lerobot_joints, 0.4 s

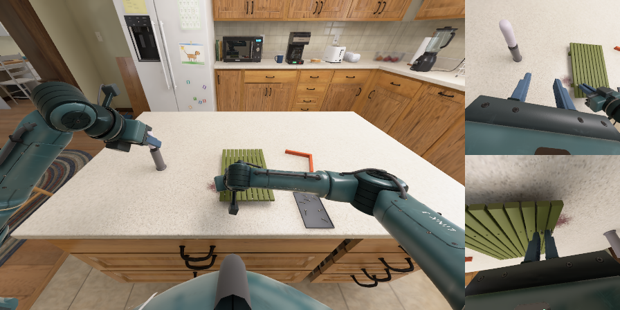R joints 68 19 -89 101 34 -74 72, 508 19 58, 57 17 -80, -26 96 2, 10. L joints 50 50 -26 125 55 -98 -144, 491 246 262, 64 -11 -76, -17 -98 0, 45. Torso joints 340. Base. Head 0 39. Camera 115 0 519, 78 0 -63, 0 -100 0
{"right_j1.pos": 67.9, "right_j2.pos": 19.0, "right_j3.pos": -88.5, "right_j4.pos": 100.7, "right_j5.pos": 34.4, "right_j6.pos": -74.0, "right_j7.pos": 72.0, "right_grip.pos": 9, "left_j1.pos": 50.1, "left_j2.pos": 50.2, "left_j3.pos": -26.4, "left_j4.pos": 124.8, "left_j5.pos": 55.5, "left_j6.pos": -98.0, "left_j7.pos": -143.6, "left_grip.pos": 41, "t1.pos": 339.6, "forward.pos": 0.0, "left.pos": 0.0, "turn_left.pos": 0.0, "pan.pos": 0.1, "tilt.pos": 38.9}

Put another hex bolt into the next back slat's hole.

{"right_j1.pos": 69.0, "right_j2.pos": 19.3, "right_j3.pos": -87.4, "right_j4.pos": 102.4, "right_j5.pos": 35.9, "right_j6.pos": -76.0, "right_j7.pos": 71.9, "right_grip.pos": 9, "left_j1.pos": 50.1, "left_j2.pos": 50.2, "left_j3.pos": -26.4, "left_j4.pos": 124.8, "left_j5.pos": 55.5, "left_j6.pos": -98.0, "left_j7.pos": -143.6, "left_grip.pos": 41, "t1.pos": 339.7, "forward.pos": 0.0, "left.pos": 0.1, "turn_left.pos": 0.0, "pan.pos": -0.1, "tilt.pos": 38.9}
